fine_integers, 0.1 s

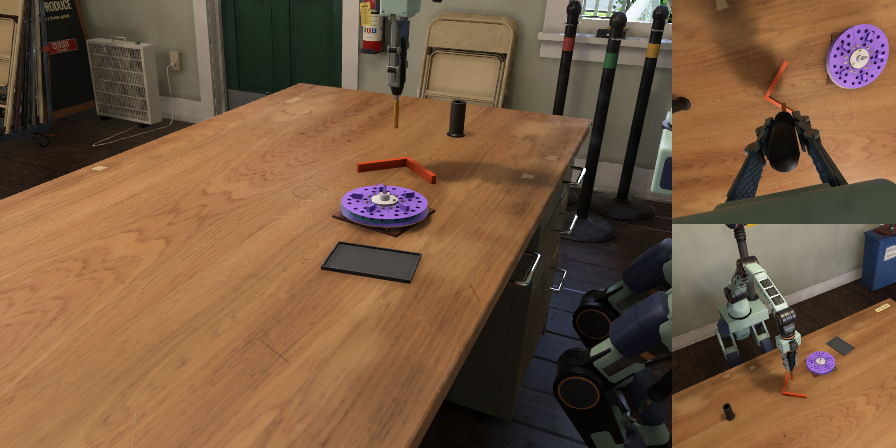R 624 38 220, 1 0 -100, -9 100 0, 32. Base. Camera 110 1312 509, 42 -81 -42, -89 -46 1
62409,3758,22042,-1460,31326,34,3160,0,0,0

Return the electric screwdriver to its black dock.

63317,-1446,22406,-180,31319,-95,0,-2,20,1
